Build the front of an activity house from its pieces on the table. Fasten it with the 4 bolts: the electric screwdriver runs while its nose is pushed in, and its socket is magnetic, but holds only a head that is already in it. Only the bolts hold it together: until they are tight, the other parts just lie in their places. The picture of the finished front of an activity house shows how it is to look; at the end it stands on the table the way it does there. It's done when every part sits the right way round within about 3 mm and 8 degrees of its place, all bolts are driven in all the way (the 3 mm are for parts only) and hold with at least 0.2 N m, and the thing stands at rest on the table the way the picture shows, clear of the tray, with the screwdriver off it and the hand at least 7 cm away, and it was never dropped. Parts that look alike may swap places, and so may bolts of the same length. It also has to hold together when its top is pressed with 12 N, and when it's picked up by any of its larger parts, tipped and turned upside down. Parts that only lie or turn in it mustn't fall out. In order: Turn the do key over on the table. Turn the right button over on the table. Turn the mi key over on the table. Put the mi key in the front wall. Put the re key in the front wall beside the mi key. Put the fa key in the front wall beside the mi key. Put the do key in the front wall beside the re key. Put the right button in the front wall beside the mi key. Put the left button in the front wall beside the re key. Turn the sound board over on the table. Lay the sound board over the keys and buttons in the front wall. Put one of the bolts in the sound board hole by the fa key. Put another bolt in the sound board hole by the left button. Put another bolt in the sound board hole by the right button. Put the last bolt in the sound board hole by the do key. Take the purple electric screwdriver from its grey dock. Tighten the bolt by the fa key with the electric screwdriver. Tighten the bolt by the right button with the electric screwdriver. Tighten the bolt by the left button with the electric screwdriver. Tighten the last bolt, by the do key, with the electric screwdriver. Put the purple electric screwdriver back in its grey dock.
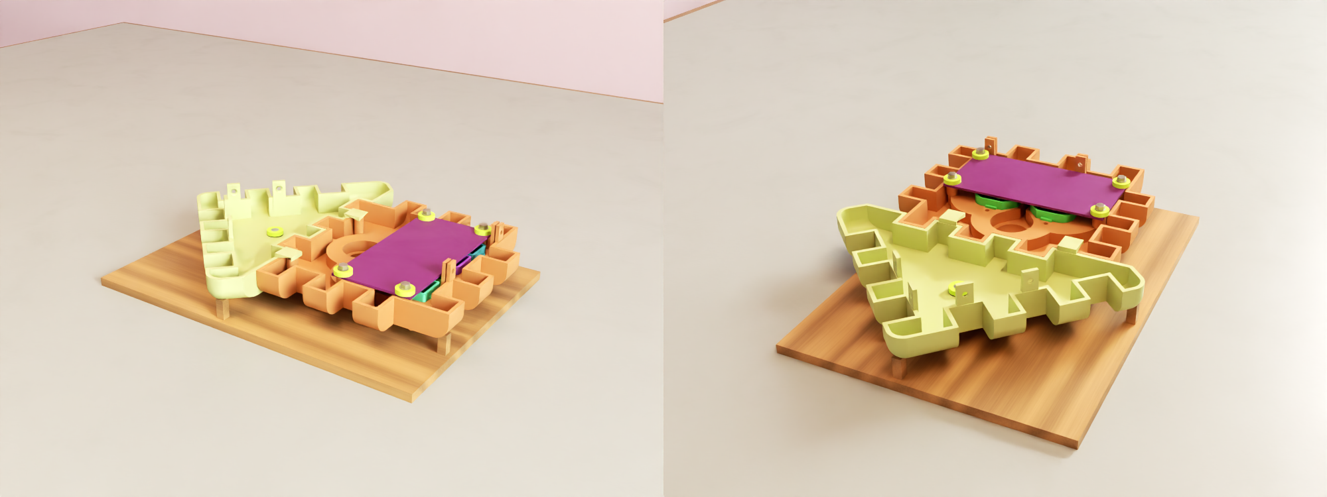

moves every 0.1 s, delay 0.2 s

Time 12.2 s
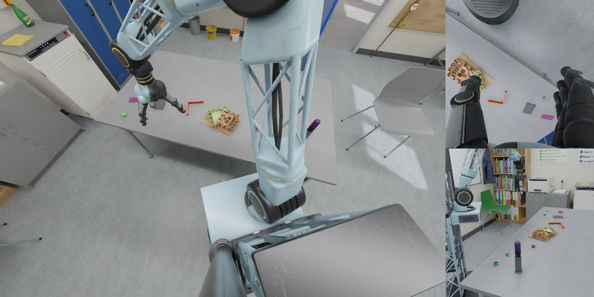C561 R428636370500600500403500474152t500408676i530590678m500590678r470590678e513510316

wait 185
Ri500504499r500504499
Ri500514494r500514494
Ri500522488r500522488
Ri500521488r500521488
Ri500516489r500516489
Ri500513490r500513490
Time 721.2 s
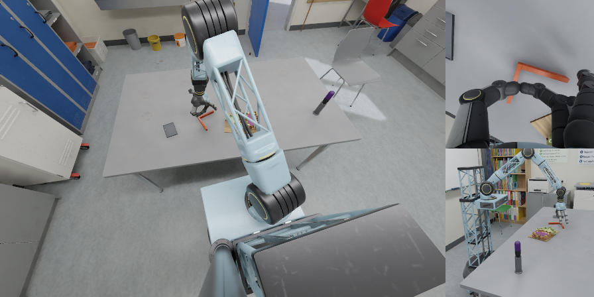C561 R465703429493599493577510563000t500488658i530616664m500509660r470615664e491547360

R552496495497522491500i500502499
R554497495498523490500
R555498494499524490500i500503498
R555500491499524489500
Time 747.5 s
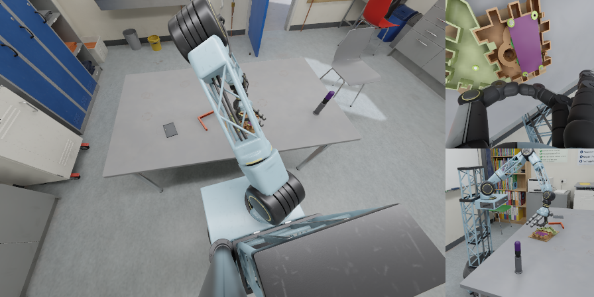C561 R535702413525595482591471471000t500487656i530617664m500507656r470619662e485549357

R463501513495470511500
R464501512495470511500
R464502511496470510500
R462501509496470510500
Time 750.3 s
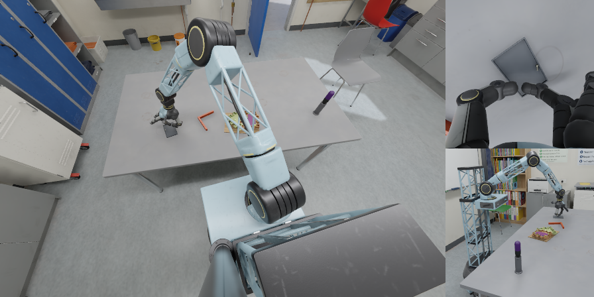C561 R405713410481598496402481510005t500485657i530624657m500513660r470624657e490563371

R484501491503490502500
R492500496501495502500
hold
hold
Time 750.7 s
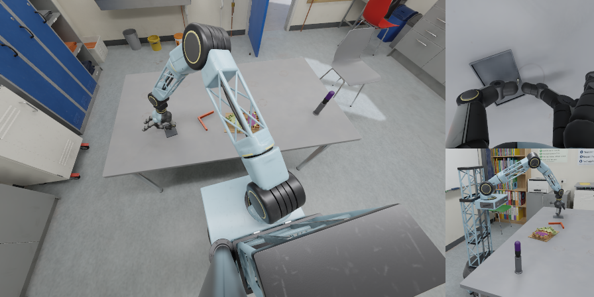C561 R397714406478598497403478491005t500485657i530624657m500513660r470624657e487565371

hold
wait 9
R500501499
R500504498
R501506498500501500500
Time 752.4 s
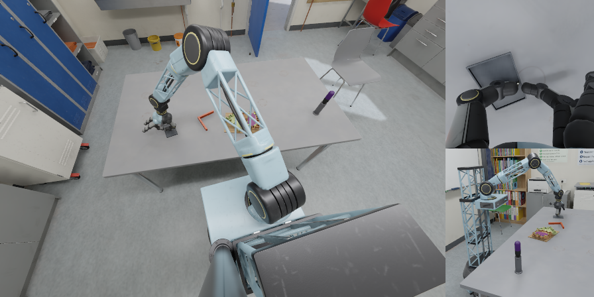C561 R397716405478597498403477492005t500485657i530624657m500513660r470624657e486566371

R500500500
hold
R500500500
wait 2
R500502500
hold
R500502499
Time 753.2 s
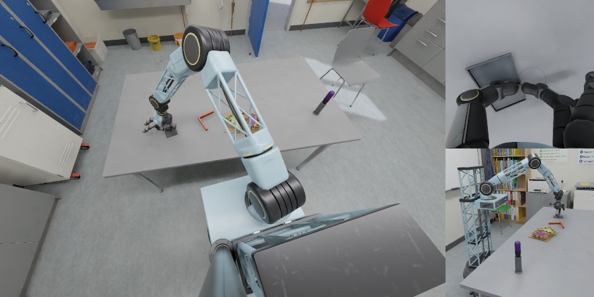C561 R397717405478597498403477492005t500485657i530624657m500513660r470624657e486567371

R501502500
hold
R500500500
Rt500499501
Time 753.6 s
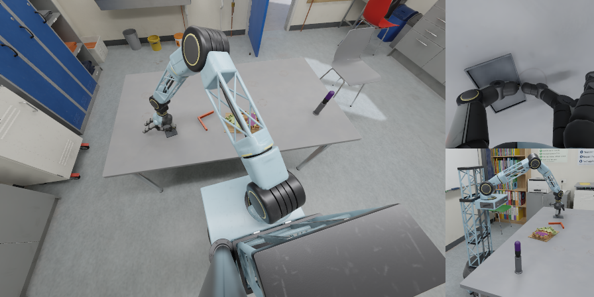C561 R397718405478597498403478492005t500485657i530624657m500513660r470624657e486567371

hold
hold
hold
hold
Rt500499501
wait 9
Rt500501500m500499500
Rt500505500m500496500
Rm500495500
Rt500505500m500495500
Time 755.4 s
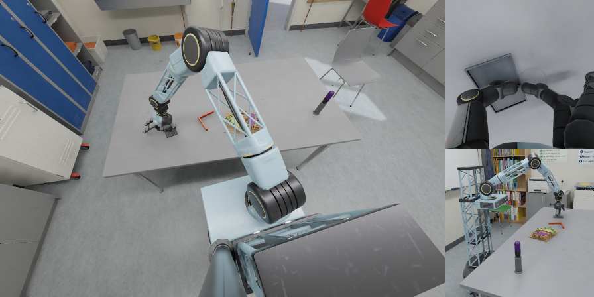C561 R397718405478597498403478492004t500485658i530624657m500512660r470624657e485567371

R500500500t500500499m500499499
Rt500501498i500496504m500496497r500496504
Ri500493506r500493506
R501500500500502500500t500503499r500493506
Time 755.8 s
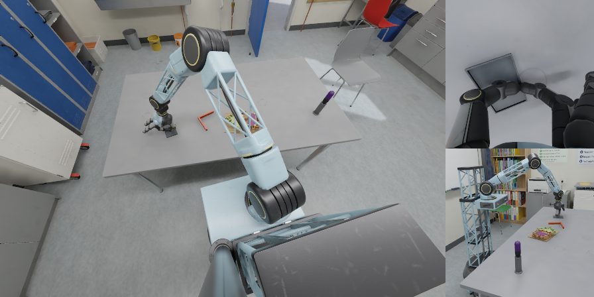C561 R397718405478597498403478492000t500487658i530624657m500510660r470624657e486567371

R501499500500504500500t500503499i500493505r500494505
R501499500500508500500i500493505r500494505
R501499501500514500500i500492505r500494504
R501499500500517500500i500493505r500498502
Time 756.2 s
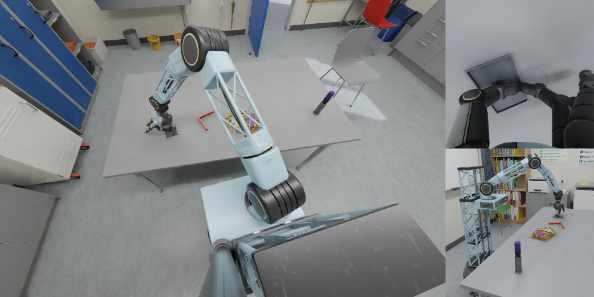C561 R398718405478597499403478499000t500487658i530615664m500510660r470617664e484566370

R502499501500517500500
R502500501501517500500r500498501
R502500501501517500500r500499500
R502499500500517500500r500499500
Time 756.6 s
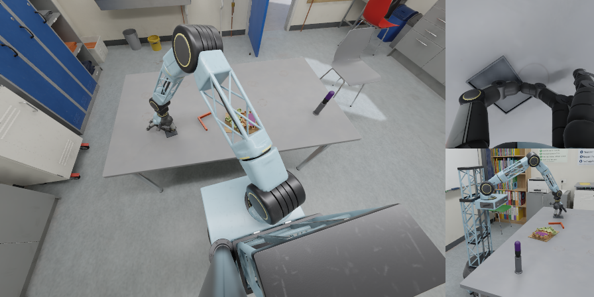C561 R398718405478597505406478524000t500487658i530609669m500510660r470614666e479562364

R502499500500518500500r500497501
R502499500500518499500r500496503
R501499500500517499500
R502500501501517500500
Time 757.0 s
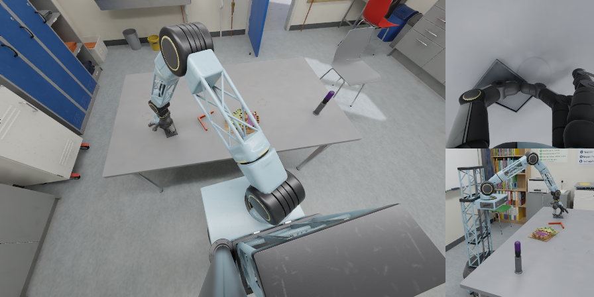C561 R399717406480598510416478549000t500487658i530608669m500510660r470610668e472559357

R502500501501517500500
R501500500500517500500
R501501501500517499500
R502500501500517499500
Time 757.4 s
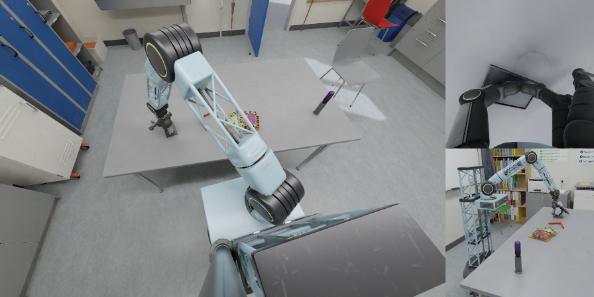C561 R400717406483597515431478569000t500487658i530608669m500510660r470608670e466558350

R502499500501517500500
R503499500501518500500
R502500500500518499500
R501500501500517499500
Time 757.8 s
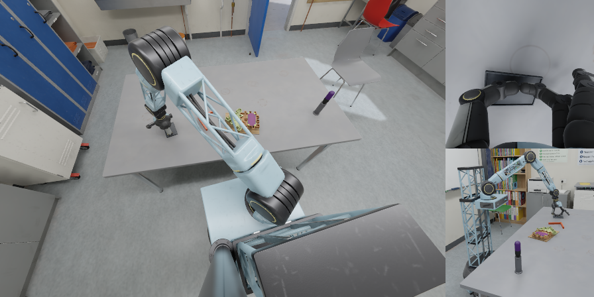C561 R401717407488597519452478585000t500487658i530608669m500510660r470608670e458558342

R501500501501517500500m500496499
R501500501501517500500
R501500501500517500500
R501500501500514500500m500496498
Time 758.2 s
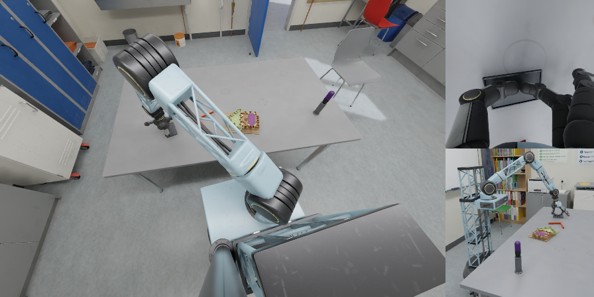C561 R402717407494597522476478594000t500487658i530608669m500510661r470608670e452560335

R502499500500511499500m500497498
R501499500500506499500t500501499m500499499
Rt500499500m500501500
hold
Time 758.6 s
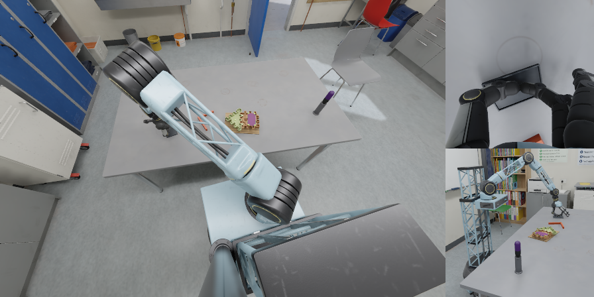C561 R402717407498598522492478597000t500488658i530608669m500510661r470608670e448561332

Rt500498500m500501500
Rt500497500i500506496m500503500r500506496
Ri500511492r500511492
Ri500513491r500513490
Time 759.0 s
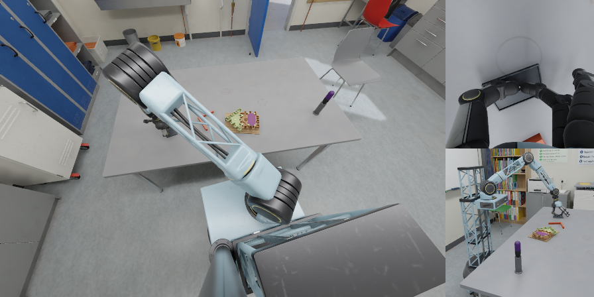C561 R402717407498598522492478597002t500486658i530609669m500511661r470609669e448562331

Ri500510492r500511492
Ri500506495r500507494
Ri500504497
R502497500m500500499r500501499
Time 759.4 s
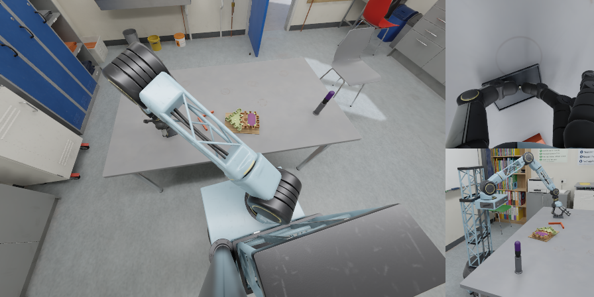C561 R402717407498598522492478597006t500484658i530622659m500514661r470623658e448562331

R503493500i500501499r500504496
R505487501
R506483501i500502498
R506483501
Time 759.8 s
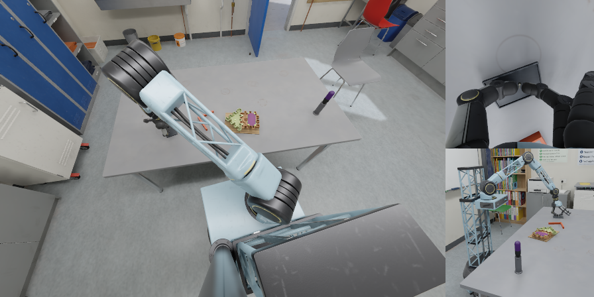C561 R404714408498598522492478597006t500484658i530622659m500513660r470622660e449559331

R505487500r500505496
R503492501
Rr500503497
Ri500503497
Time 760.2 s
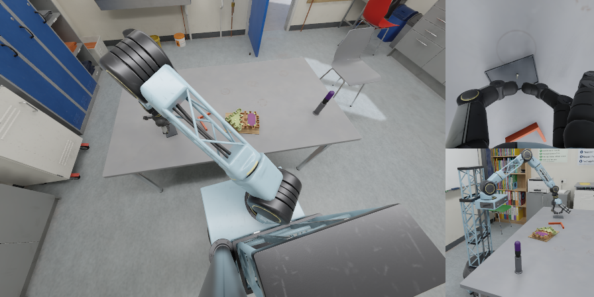C561 R406709408498598522492478597006t500484658i530623659m500513660r470624657e452555330

hold
hold
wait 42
R500500500500498499500
R500500499499494498500
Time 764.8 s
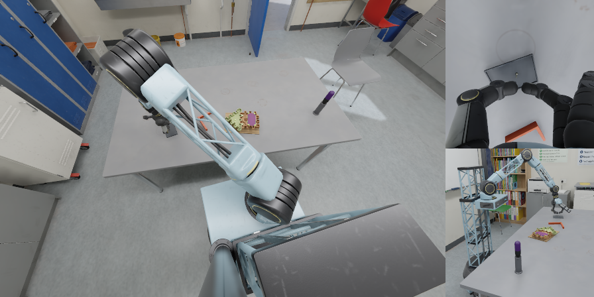C561 R406709408498598522492478597006t500484658i530622659m500513660r470625656e452555330

R499500499498488496500
R499501500497481494500
R498502500496475493500
R499502501496471492500
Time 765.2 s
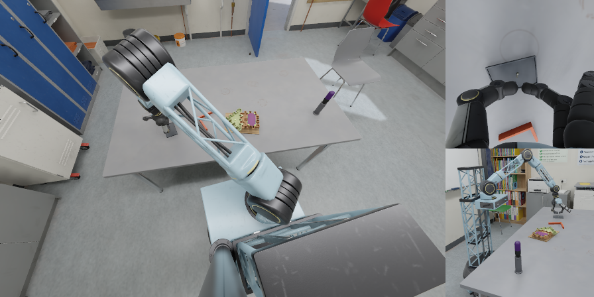C561 R405709408500598519473482595006t500484658i530622659m500513660r470625656e453555333

R499502501495469491500
R498502501494469492500
R498503501493469493500
R499503501493469493500
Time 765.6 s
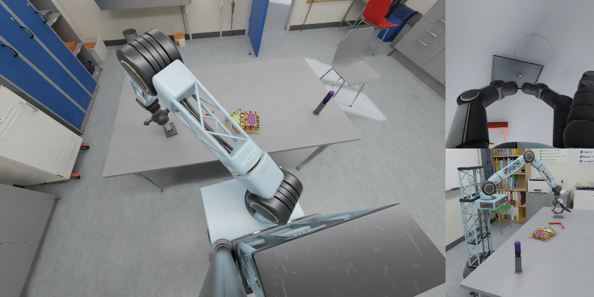C561 R405710408505599513432494573006t500484658i530622659m500513660r470625656e457558341

R498503501493469493500
R498502500492469494500
R499503500492469495500
R499503501491469496500
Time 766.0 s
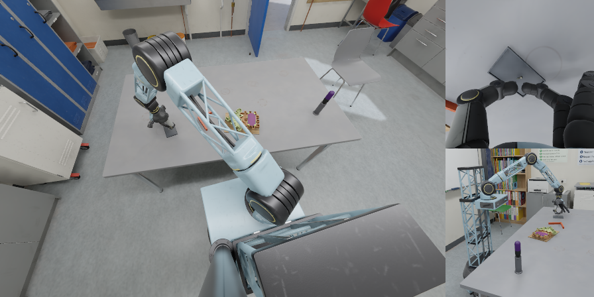C561 R404711408511599506406508533006t500484658i530622659m500513660r470625656e461563349

R498503501491469496500
R499503501491469496500
R499502501490469497500
R498503500489469498500
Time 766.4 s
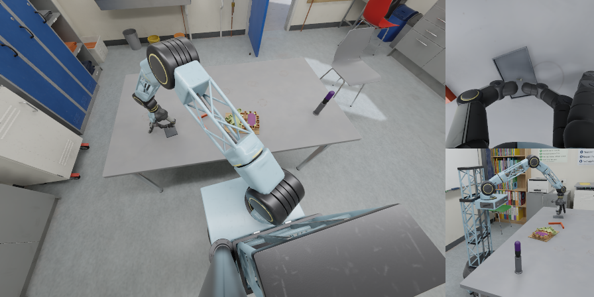C561 R403712408516599499402516485006t500484658i530622659m500513660r470625656e464569357

R499504501489469498500
R499504501489469498500
R498503501489469499500
R499503501489470500500
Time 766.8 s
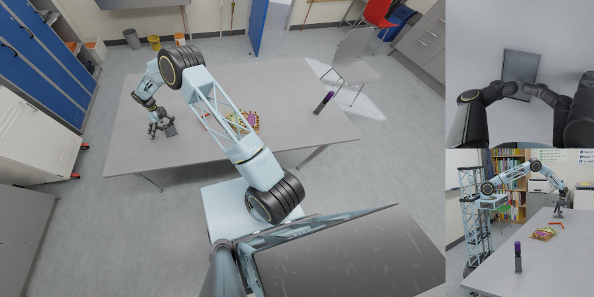C561 R403714408521597492422512439006t500484658i530622659m500513660r470625656e467577364

R499503500489474500500
R499503501491478500500
R499503500493484501500
R500501499496491501500
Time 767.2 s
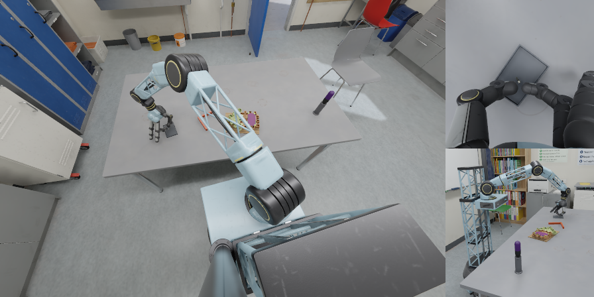C561 R402715408526596486453500412006t500484658i530622659m500513660r470625656e468585369

R500500499498496500500
R500500500
hold
hold
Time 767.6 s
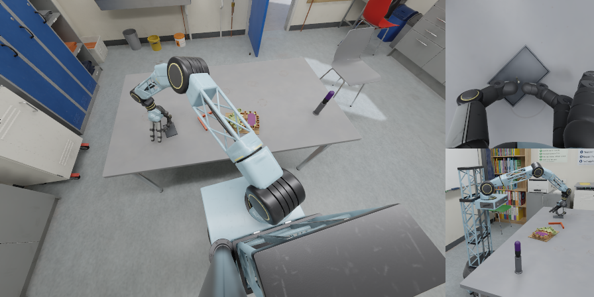C561 R402715408527595484461496408006t500484658i530622659m500513660r470625656e468587370

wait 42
R502501499500498500500
R504504499500496500500
R504505498500496500500
R503505499
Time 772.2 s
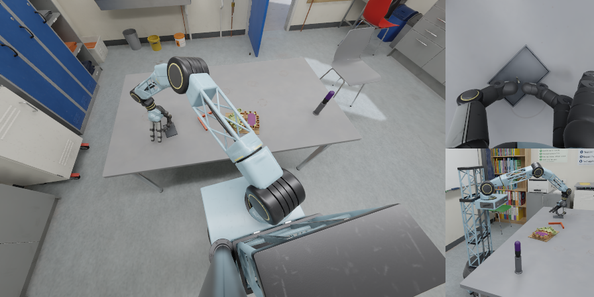C561 R403716408527595485463496407006t500484658i530622659m500513660r470625656e469587370

R501503499
hold
hold
hold
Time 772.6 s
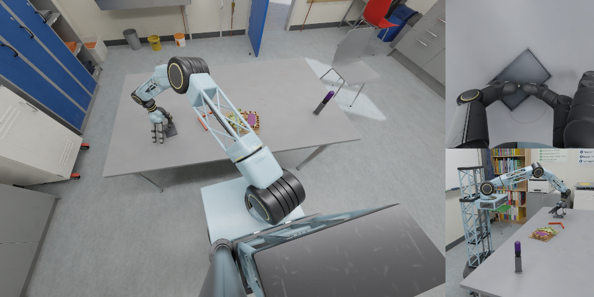C561 R404718407527595485465496406006t500484658i530622659m500513660r470625656e469587370

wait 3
R500500501
R500501501
R501502500
R501502500
R500500500
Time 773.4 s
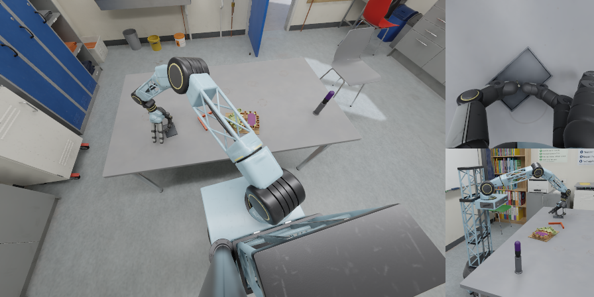C561 R404718407527595485465496406006t500484658i530622659m500513660r470625656e468588370

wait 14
Rt500499500
Ri500503498
Rt500503500m500496500
Rt500505500m500495500
hold
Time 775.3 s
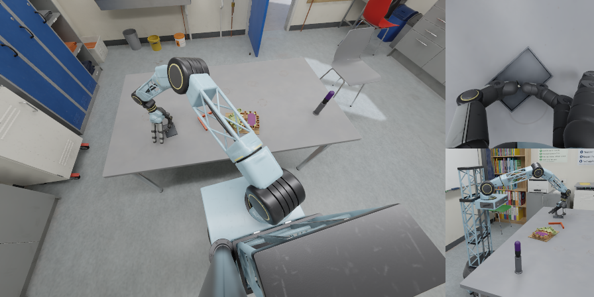C561 R404718407527595486465496406006t500484658i530623658m500513660r470625656e468588370

Rt500504500m500496500
Rt500500499m500498499r500499501
R501500500t500501499i500495504m500496498r500494505
Ri500493506r500493506
